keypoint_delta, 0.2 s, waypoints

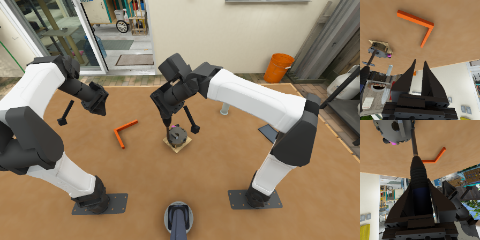R -53 420 398, -56 74 38, -58 -2 -82, 37. L -337 459 445, 38 86 33, -65 -1 76, 21. Camera 1403, 0 75 66, 100 0 0

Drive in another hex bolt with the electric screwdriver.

R500500500494500492506500508
